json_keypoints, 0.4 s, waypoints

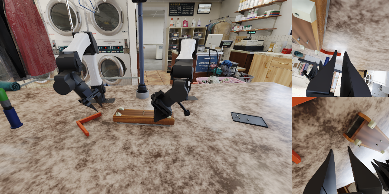R 338 -225 852, -2 55 -83, -62 65 44, 28. L 423 55 832, -13 -70 -70, 99 -4 -14, 14. Camera 922 -11 1167, -91 4 -41, 5 100 -1
{"right": {"points": [339.9, -290.6, 952.5, 352.7, -240.2, 841.7, 323.3, -209.0, 862.9]}, "left": {"points": [438.8, 139.4, 915.4, 439.8, 54.2, 829.3, 406.1, 55.7, 834.1]}}

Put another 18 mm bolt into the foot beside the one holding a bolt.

{"right": {"points": [339.8, -290.6, 952.4, 352.7, -240.1, 841.7, 323.1, -208.9, 862.8]}, "left": {"points": [444.2, 267.0, 915.2, 458.2, 215.6, 806.3, 427.0, 203.8, 813.2]}}
